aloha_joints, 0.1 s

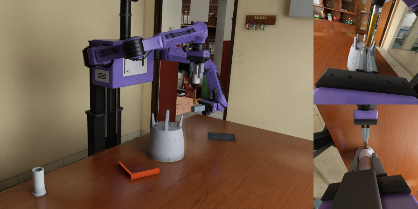R joints 103 8 98 75 54 128 112, 499 36 367, 1 0 -100, 100 2 1, 35. L joints 89 34 50 78 52 -79 68, 500 40 194, -17 -98 1, -98 17 0, 3. Torso joints 776. Base. Camera 1288 -1297 619, -59 77 -26, 79 62 4
[1.546, 0.602, 0.872, 1.363, 0.911, -1.383, 1.188, 0.03, 1.794, 0.142, 1.707, 1.311, 0.941, 2.233, 1.955, 0.38, 0.776, 0.000, 0.000, 0.000]

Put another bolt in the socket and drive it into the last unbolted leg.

[1.546, 0.603, 0.872, 1.365, 0.910, -1.382, 1.187, 0.06, 1.785, 0.165, 1.708, 1.341, 0.939, 2.229, 1.964, 0.27, 0.776, 0.000, 0.000, 0.000]
